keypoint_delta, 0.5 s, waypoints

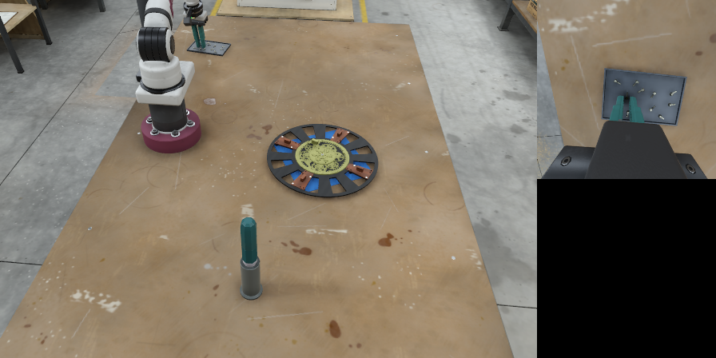R -261 786 1583, 5 98 17, 96 0 -27, 10. Camera 1563, 0 69 72, 100 0 0

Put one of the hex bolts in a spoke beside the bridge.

R500501499510500499490500504
